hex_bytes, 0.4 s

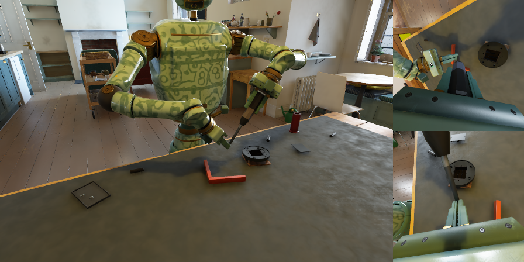R 111 400 750, 60 74 29, 44 0 -90, 2. L 207 269 797, -51 82 -25, 85 52 -6, 32. Base. Camera 1252, 0 41 91, 100 1 0

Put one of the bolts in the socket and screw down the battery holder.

8007FC8058047F6801D97800800800800800800FFF800800800
